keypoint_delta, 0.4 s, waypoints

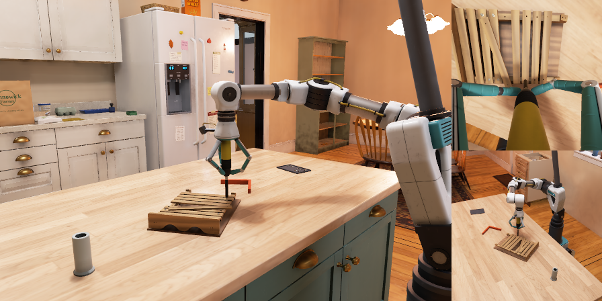R 0 334 1139, 0 100 3, 68 -2 73, 20, tips 0 -17 166, 15 7 166, -14 7 165. Base. Camera 446, 0 20 98, 100 1 0

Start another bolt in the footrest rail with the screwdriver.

R500502500509499510489500489t500523484i475482477m518488486
